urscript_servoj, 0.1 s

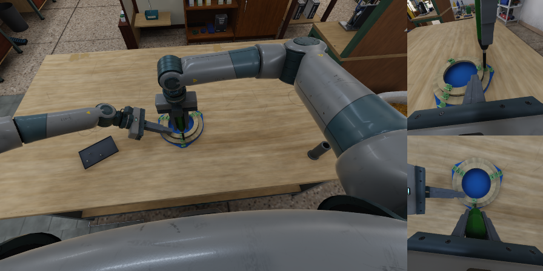R joints 77 13 -93 105 -105 88 -87, 507 38 135, 2 1 -100, 0 -100 -1, 34. L joints 63 46 -101 92 -43 31 -89, 549 101 41, 0 -82 -57, -100 0 0, 0. Torso joints 759. Camera 123 -6 707, 50 -6 -86, -11 -99 0
servoj([1.3396, 0.2225, -1.6194, 1.8320, -1.8333, 1.5296, -1.5233]) # right
rq_move(188) # right
servoj([1.0971, 0.8084, -1.7604, 1.6108, -0.7452, 0.5469, -1.5617]) # left
rq_move(255) # left
set_torso([0.759])

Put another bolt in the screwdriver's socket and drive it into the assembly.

servoj([1.3358, 0.2195, -1.6231, 1.8242, -1.8389, 1.5257, -1.5273]) # right
rq_move(208) # right
servoj([1.0969, 0.8071, -1.7613, 1.6085, -0.7457, 0.5475, -1.5615]) # left
